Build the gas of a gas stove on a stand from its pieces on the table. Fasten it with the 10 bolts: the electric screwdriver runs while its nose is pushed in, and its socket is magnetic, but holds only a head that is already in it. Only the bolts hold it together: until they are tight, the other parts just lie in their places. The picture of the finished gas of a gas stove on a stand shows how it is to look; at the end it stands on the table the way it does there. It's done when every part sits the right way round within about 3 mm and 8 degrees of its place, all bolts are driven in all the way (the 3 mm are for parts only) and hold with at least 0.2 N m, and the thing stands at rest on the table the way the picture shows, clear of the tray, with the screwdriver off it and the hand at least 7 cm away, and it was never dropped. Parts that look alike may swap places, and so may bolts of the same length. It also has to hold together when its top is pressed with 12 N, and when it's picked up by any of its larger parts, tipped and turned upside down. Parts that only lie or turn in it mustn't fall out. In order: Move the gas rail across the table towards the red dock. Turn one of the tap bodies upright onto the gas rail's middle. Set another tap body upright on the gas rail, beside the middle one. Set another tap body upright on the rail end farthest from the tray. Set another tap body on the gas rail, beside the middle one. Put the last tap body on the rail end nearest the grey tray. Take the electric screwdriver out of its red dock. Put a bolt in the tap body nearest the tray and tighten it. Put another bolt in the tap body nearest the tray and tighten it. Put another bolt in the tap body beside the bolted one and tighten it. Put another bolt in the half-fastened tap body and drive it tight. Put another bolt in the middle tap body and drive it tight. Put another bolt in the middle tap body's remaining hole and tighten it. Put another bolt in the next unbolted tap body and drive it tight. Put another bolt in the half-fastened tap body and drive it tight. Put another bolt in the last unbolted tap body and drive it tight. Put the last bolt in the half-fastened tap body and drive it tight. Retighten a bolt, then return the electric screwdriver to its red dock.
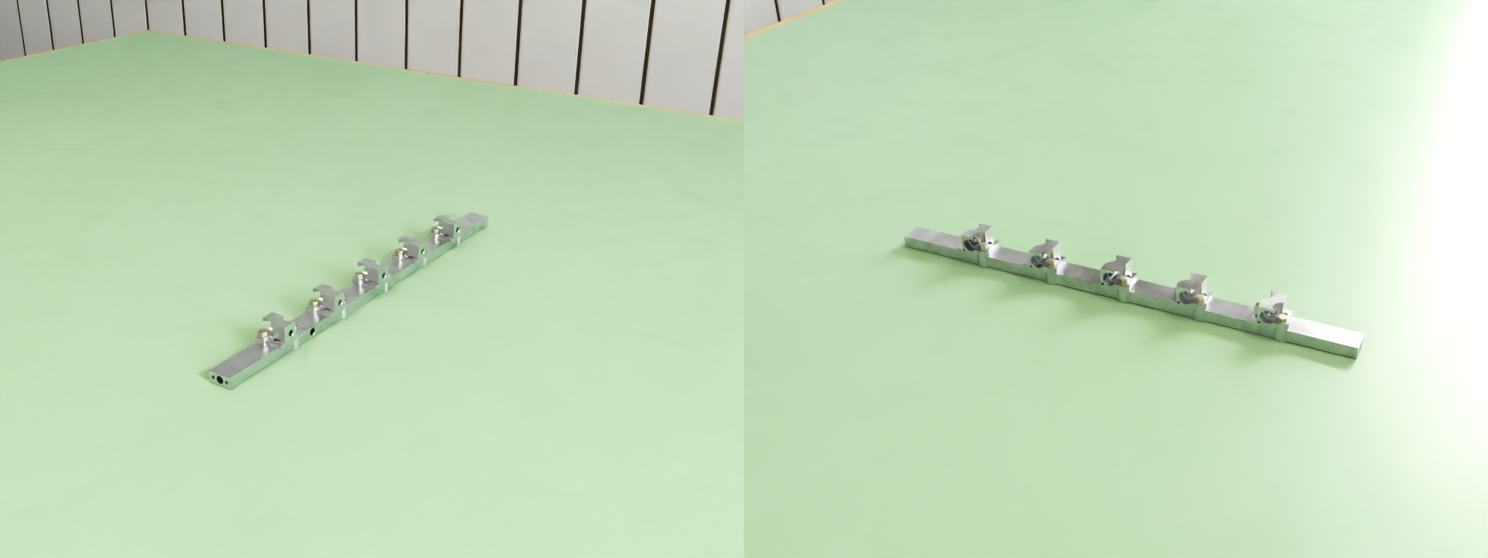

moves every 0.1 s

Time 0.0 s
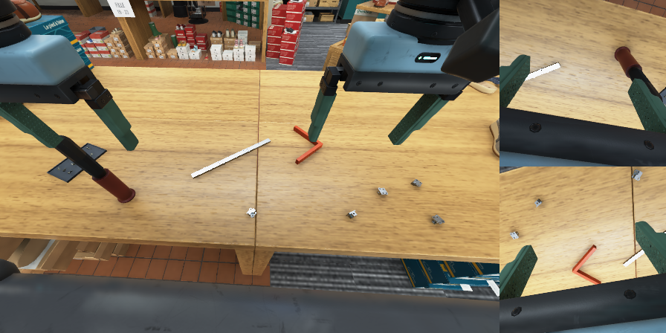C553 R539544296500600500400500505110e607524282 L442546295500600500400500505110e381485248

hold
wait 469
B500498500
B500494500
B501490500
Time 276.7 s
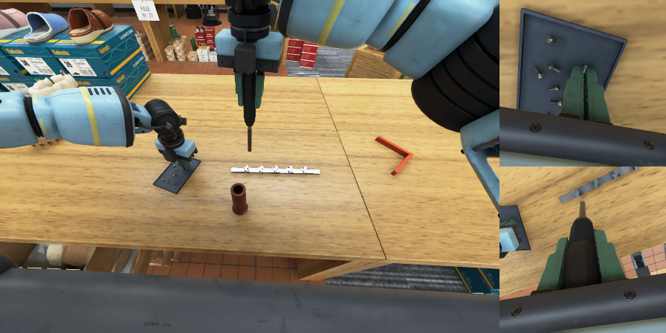C553 R501556336500600499597500478028e563519294 L444622341500600500594500467002e395536291

hold
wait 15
L500497500500501500500
L500491500501502499500
L501482501502504495500
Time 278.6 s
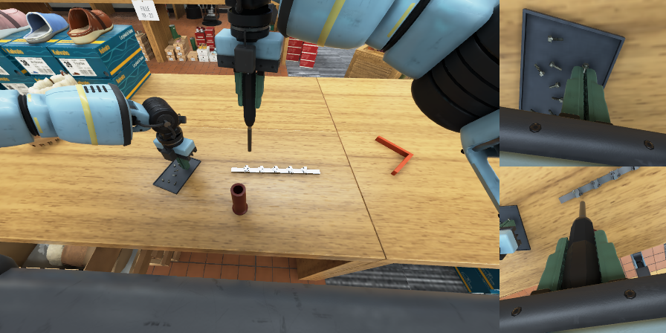C553 R501556336500600499597500478028e563519294 L445620340501600501594499465002e394535291

L503473502503509487500
L508469501505514480500
L514474499506517478500
L522482497508517478500
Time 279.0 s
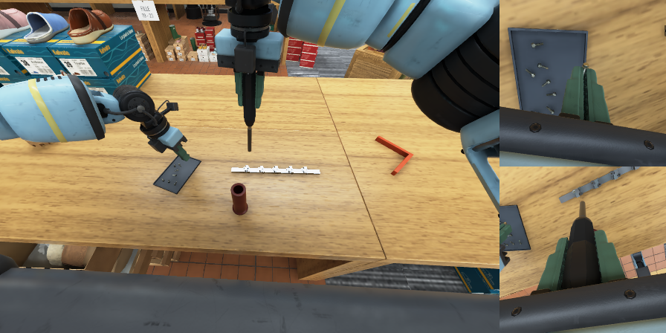C553 R501556336500600499597500478028e563519294 L449608341530595505580478445002e384535284

L529488495510516478500
L533493493511515478500
L535496492513515477500
L536498492514514478500
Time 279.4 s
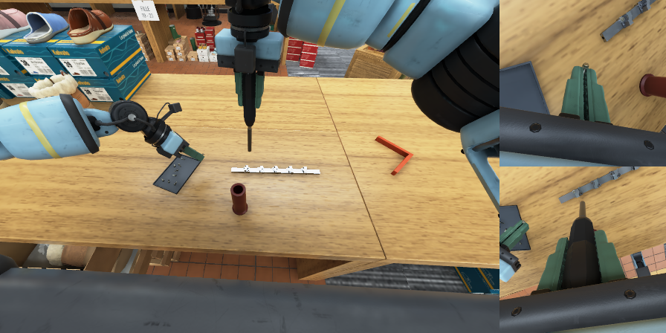C553 R501556336500600499597500478028e563519294 L464605338561578510555467423002e378543279

L538498493515513478500e497525495
L539498493516512478500
L538497494518510478500
L537496496519509479500
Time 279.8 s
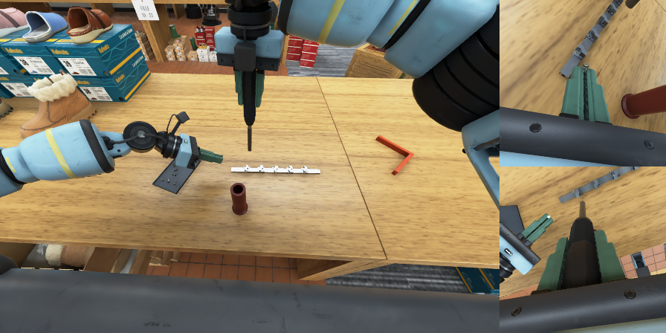C553 R501555336500600499597500478028e563518294 L481603335584552514531475408002e378555277

L538496498519508479500
L537496501519507479500
L534496503518505481500
L528497504515503485500
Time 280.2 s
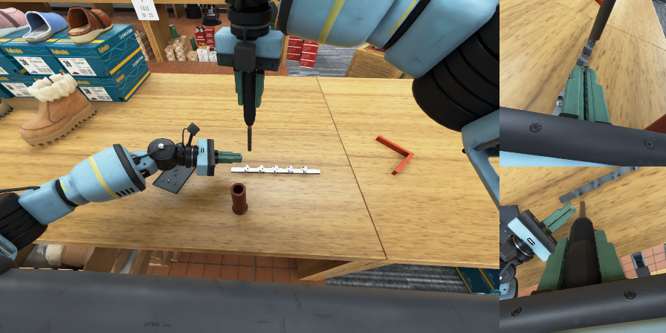C553 R501555336500600499597500478028e563518294 L496601336597521515517494402002e386577274

L520498504510501490500
L513499503
L507499501501500499500
hold
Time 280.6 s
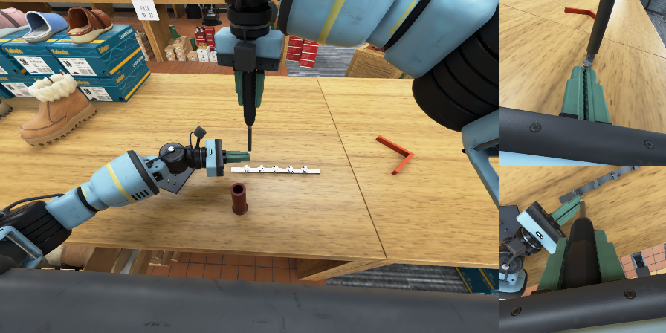C553 R501555336500600499597500478028e563518294 L501601337598514516516500401002e393585274

hold
hold
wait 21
R499501500
R499503501
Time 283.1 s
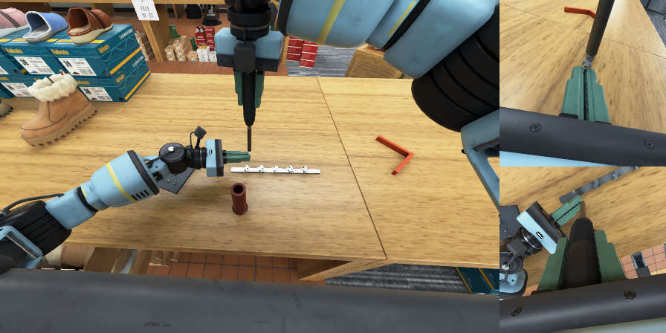C553 R501556336500600499597500478028e563519294 L501601337598514516516499401002e393585274

R499506501
R500506501
R500506500
R500505500
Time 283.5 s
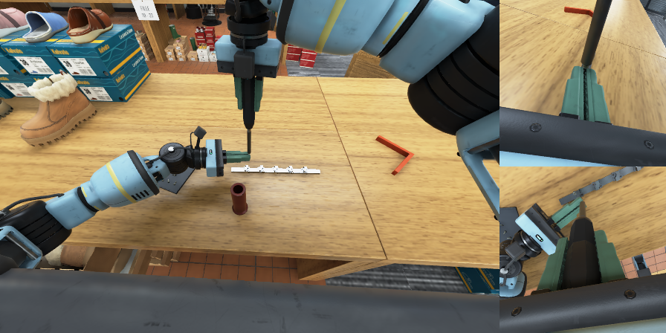C553 R500558337500600499597500478028e563520294 L501601337598514516516499401002e393585274

R500505500
R500505500
R500505500 L500498500501500498500
R500504500 L500496500501500497500
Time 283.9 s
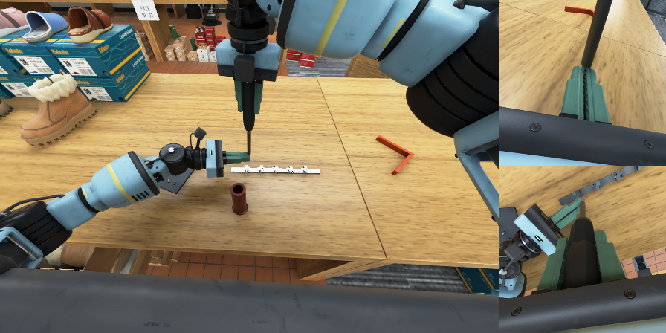C553 R500560337500600499597500478028e563521294 L501602337598513516516500401002e393585274

R500504500 L501496500501500495500
L501496501501500494500
L501496500501500494500
L501496500501500495500
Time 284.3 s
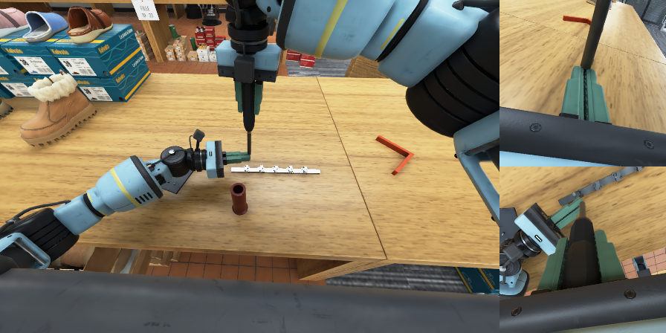C553 R500560337500600499597500478028e563521294 L501601337598507516516500401002e394589272

L500497500501500496500
hold
R500502499500500501500
hold
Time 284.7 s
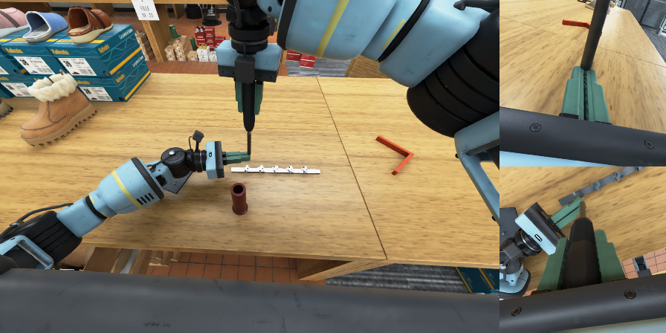C553 R501560337499600499597500478028e563521294 L501601337599505516516500401002e395590271

R499501500
R499499500
R499498500 L500498500500500499500
R500498500
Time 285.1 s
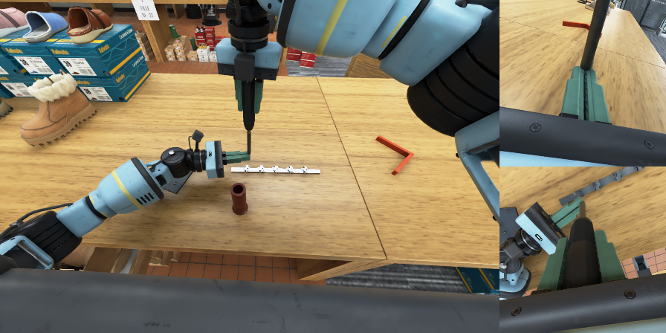C553 R500559337499600499597500478028e563521294 L501600337599504516516500401002e395590271

R500499499
hold
R499499500
hold
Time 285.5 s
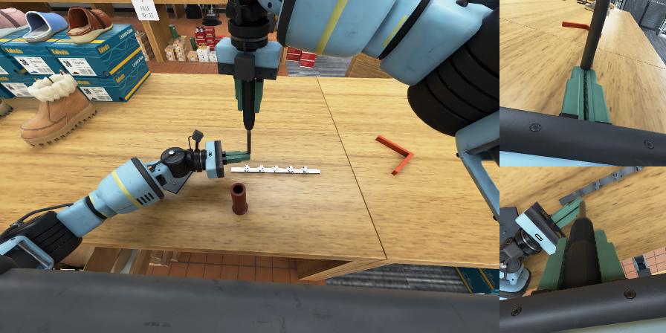C553 R500559337499600499597500478028e563521294 L501600337599504516516500401002e395591271

hold
hold
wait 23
L501501500500500500514
L501501500500500500507
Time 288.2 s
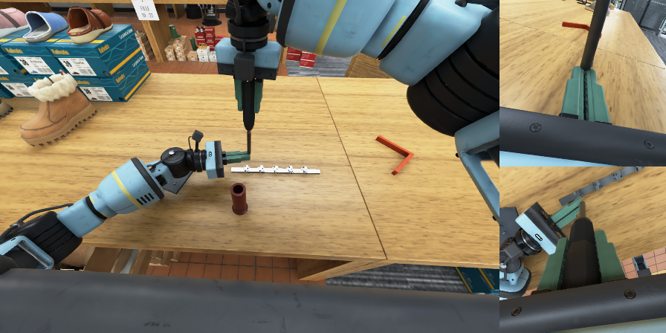C553 R500559337500600499598500478028e563521294 L501600337599504516516500401004e395591271

hold
hold
L499499500
L494500499500500501500
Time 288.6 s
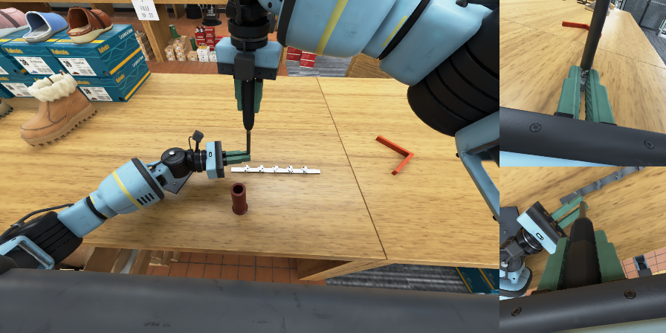C553 R500559337499600499597501478028e563521294 L501600337599504516516500401008e396591271

L487502499500501504512
L483508500500503511500
L481514503499505520518
L482519504498506525500
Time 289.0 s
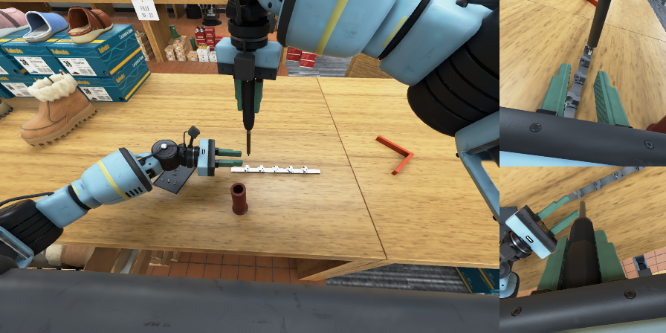C553 R500559337499600499597501478028e563521294 L493605337596525511511502401028e390582274

L484522504498507527500e495457524
R500505499 L489523502498507527500
R500512499 L493523501498507526500
R500522499 L498521499499506521500
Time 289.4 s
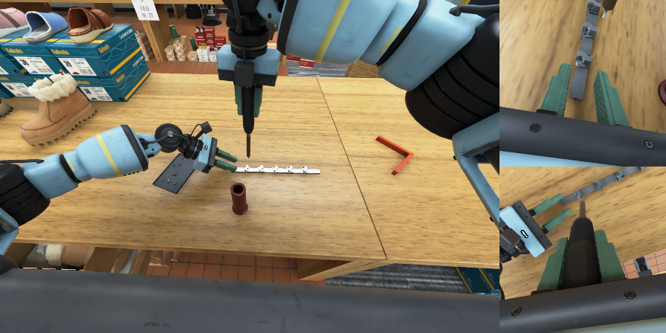C553 R500562336499600499598501478028e564522295 L489614338583556501501501400028e391567284

R501529500 L500516500499504514500
R501528500 L499512500499502508500
R500521500 L500510500
R499515500 L500506500
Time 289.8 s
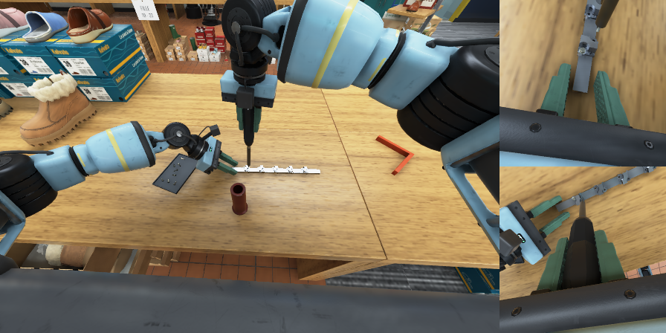C553 R500574336499600499597501478028e566528296 L489620338574567498497500400028e395564287

R500511500 L500502499500500500472
R500505500 L500500500
R500501500
hold
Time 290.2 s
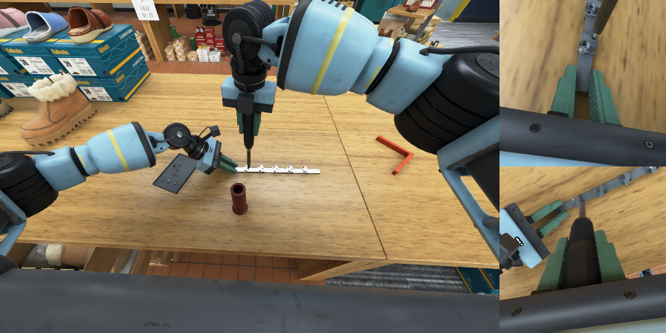C553 R500577337499600499597501478028e566530296 L489620338574567498497500400015e395564287

hold
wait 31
R500501500
R500502500
R500502499
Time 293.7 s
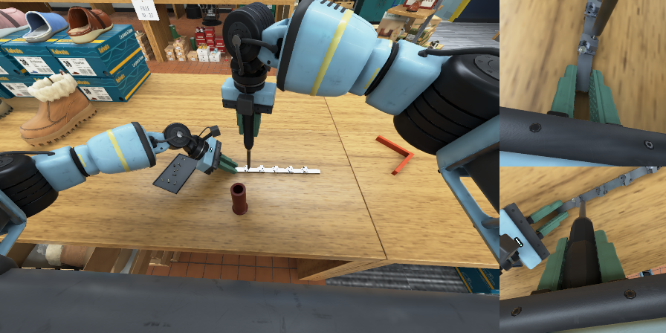C553 R500577337499600499597501478028e566530296 L489620338574567498497500400015e395564287

R500502499
R500503500
R500503501
R500503501
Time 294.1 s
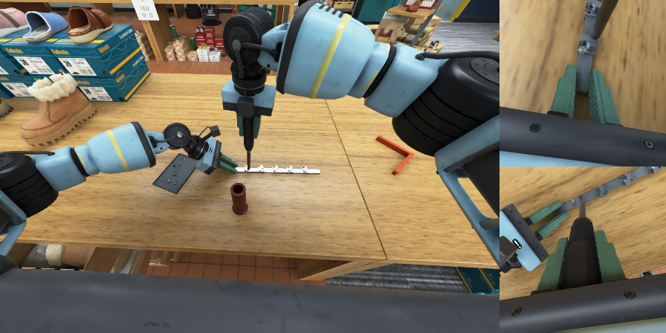C553 R500579337499600499597501478028e566531296 L489620338574567498497500400015e395564287

R500503500
R500504500
R500503500
R500499500
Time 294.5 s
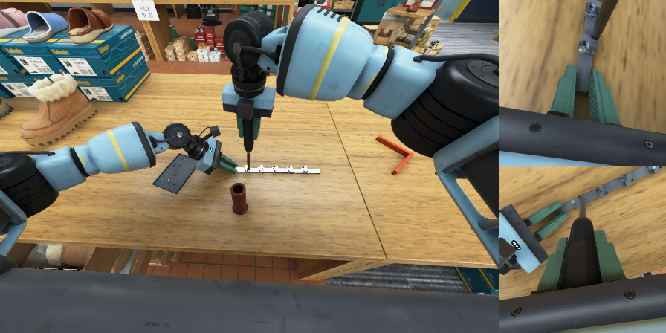C553 R500580337499600499597501478028e566532296 L489620338574567498497500400015e395565287

hold
hold
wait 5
R500501500
R499504500
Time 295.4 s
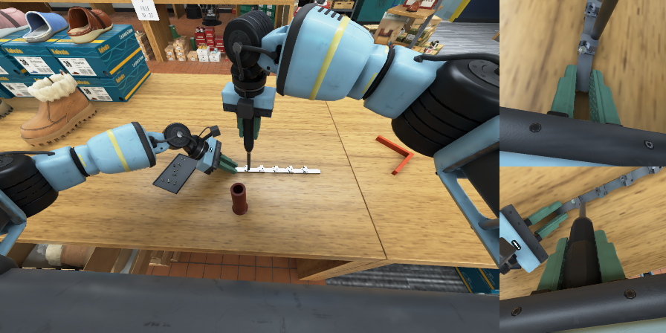C553 R500580337499600499597501478028e566532296 L489620338574567498497500400015e395565287

R499506501
R500506501
R500505500
R500505500
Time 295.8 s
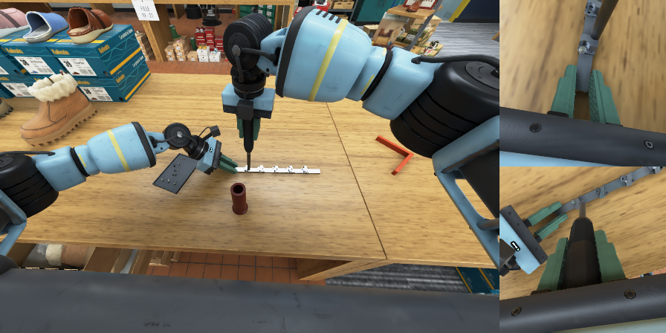C553 R500581337499600499597500478028e566532296 L489620338574567498497500400015e395565287

R500505500
R500506501
hold
hold
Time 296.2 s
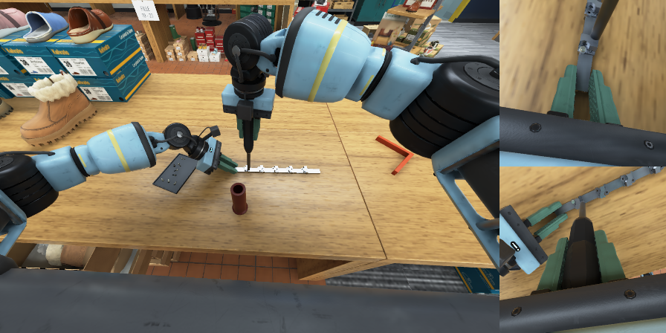C553 R500581337499600499597500478028e566532296 L489620338574567498497500400015e395565287

R500506500
hold
hold
hold
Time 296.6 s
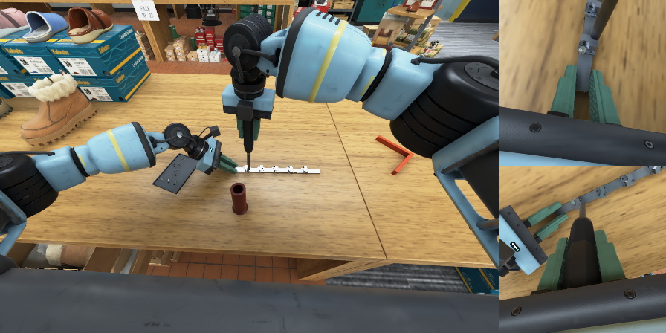C553 R500581337499600499598500478028e566532296 L489620338574567498497500400015e395565287

R500506501
hold
hold
R499506500
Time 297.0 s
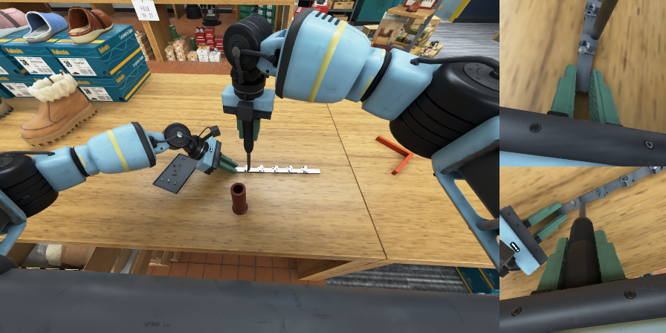C553 R500581337499600499598500478028e566532296 L489620338574567498497500400015e395565287

R500506500
hold
R500506500
hold
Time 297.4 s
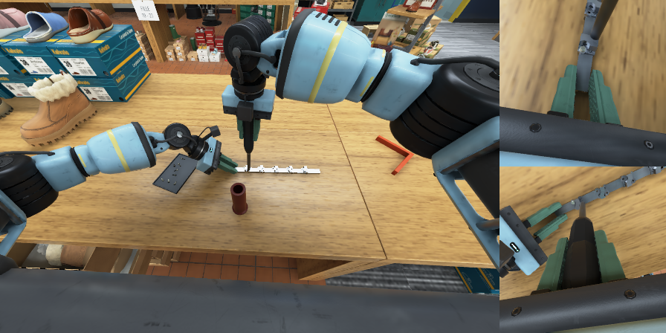C553 R500581337499600499597500478028e566532296 L489620338574567498497500400015e395565287

hold
R500507500
hold
hold
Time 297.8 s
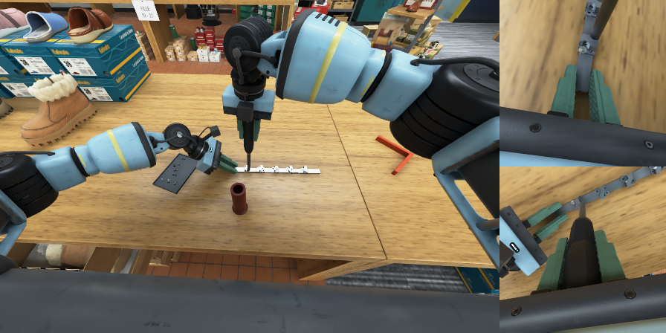C553 R500581337499600499597501478028e566533296 L489620338574567498497500400015e395565287

R500506501
hold
hold
R499506500
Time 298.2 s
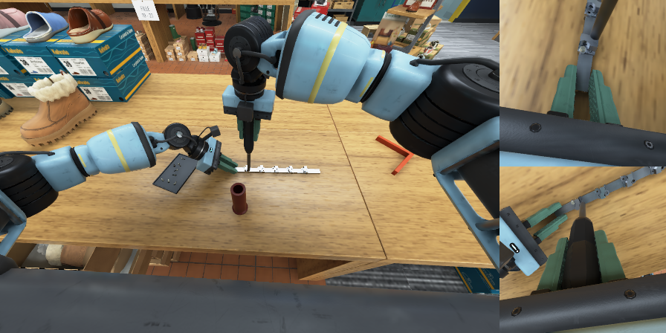C553 R500582337499600499597501478027e566533296 L489620338574567498497500400015e395565287

hold
hold
R500506500
hold
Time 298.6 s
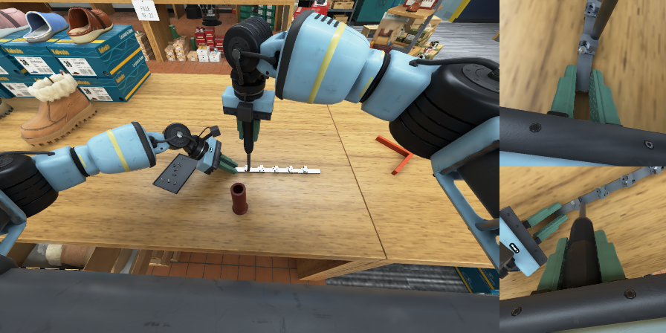C553 R500582337499600499597500478028e566533296 L489620338574567498497500400015e395565287

R500506500
hold
hold
hold
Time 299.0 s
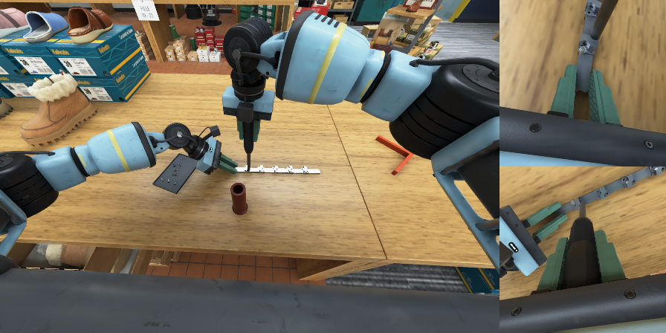C553 R500582337499600499598500479028e566533296 L489620338574567498497500400015e395565287

hold
Re500515501
R500507500
hold
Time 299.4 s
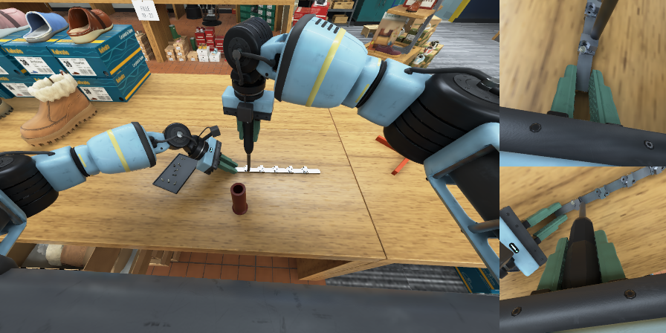C553 R500582337499600499598500478028e566536297 L489620338574567498497500400015e395565287

hold
hold
R500506501
R499503501
R499498500
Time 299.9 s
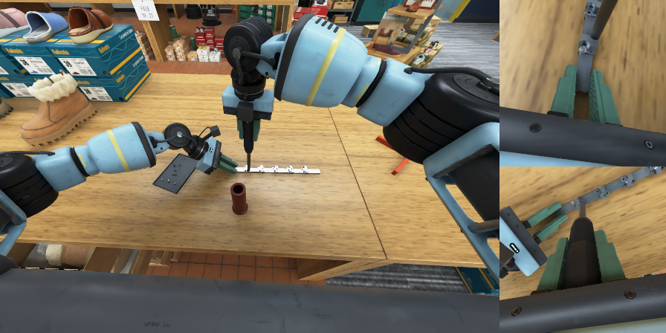C553 R500581337499600499598500478028e565536297 L489620338574567498497500400015e395565287

R499493500
R500490500 L500500500500500500514
R500481499 L500500500500500500513
R500474498
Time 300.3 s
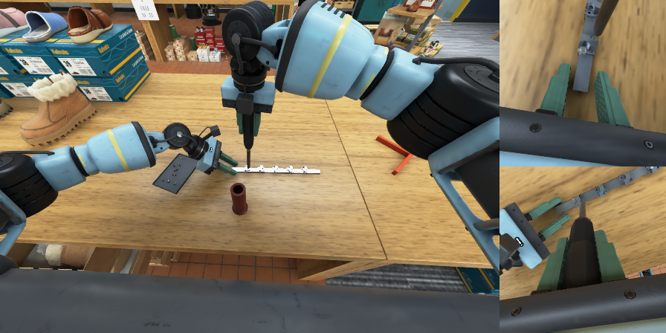C553 R500575336499600499597501478028e565533296 L489620338574568498497500400028e395564287

R501467499 L498494500501501500500
R502460501 L496487500502502501497
R509461503e500473496 L492479500508508505500
R517468504e508474495 L488475500515514510500e495476504
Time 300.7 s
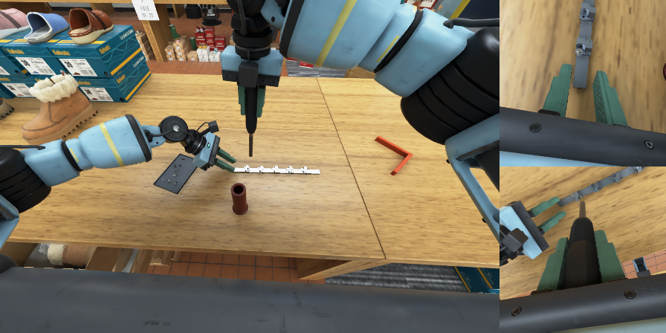C553 R503561338499600499598501478028e565526296 L487614339570571498488509401025e394562288

R520478505 L483477499518519512500
R517490505 L476487494517521513495
R509491504 L471487495517522513500
L468495492516523513500
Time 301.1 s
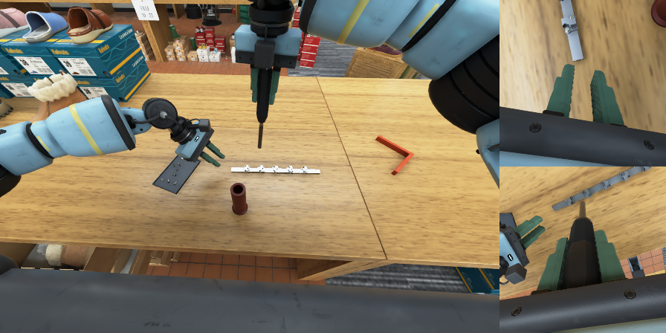C553 R509555339499600499598501478028e569519294 L476607336554584498454528415020e389552287

L466497491515524513500
L465499490513525513495
L464499489512526513500
L463500489511526513500e487487490
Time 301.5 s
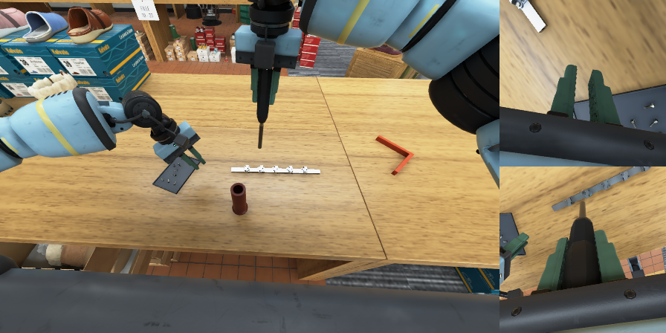C553 R509555339499600499598501478028e569520294 L460606331536593499421530446015e383547282

L464501490509526513500
L465502490508526514495
L467505490506527514500
L469507492505527513500
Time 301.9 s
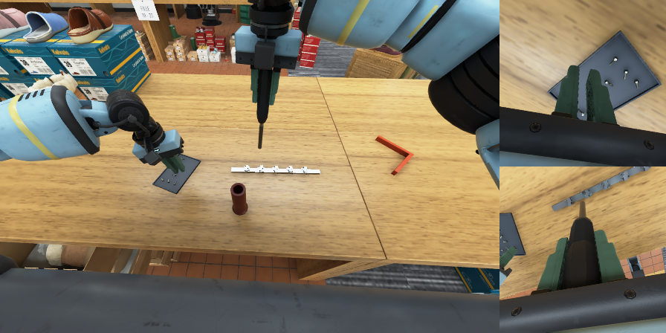C553 R509555339499600499597501478028e569520294 L445608327516599499402516485010e378543278

L476513494504526513500
L485519496503525512500
L494520498501519509500
L498518499500510505503
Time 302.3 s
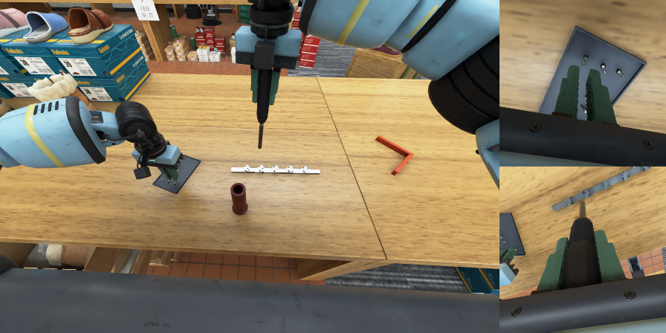C553 R509555339499600499597501478028e569520294 L439615326502600500401502516010e379545279

L499511500500504502500
L499505500500501501496
hold
R500499500
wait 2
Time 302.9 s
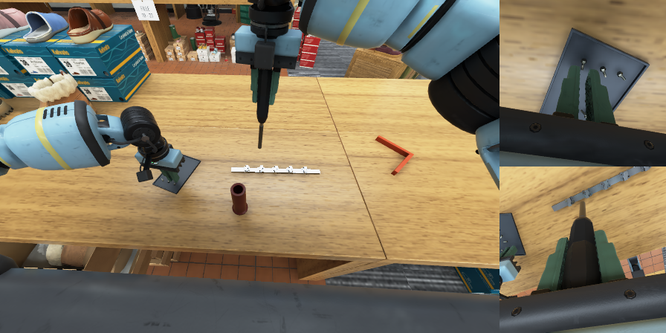C553 R509555339499600499597501478028e569520294 L439618326500600500402500520009e380546280

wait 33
L501502501
L501508502
L501510501500499500500
L500508500e502500502
